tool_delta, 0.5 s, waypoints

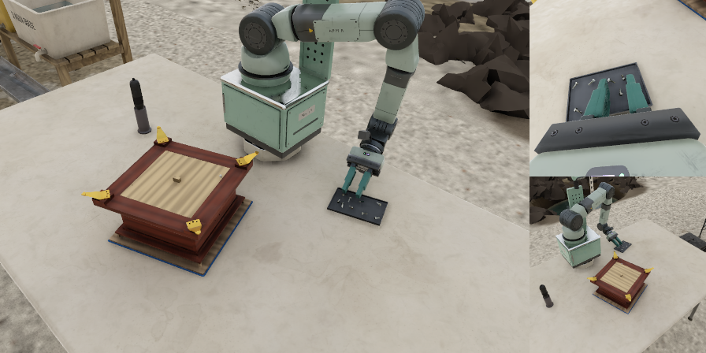R 245 788 880, -45 47 -76, -86 0 51, 30. Camera 1583, 0 64 77, 100 0 0

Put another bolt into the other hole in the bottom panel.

R500500502503500499480
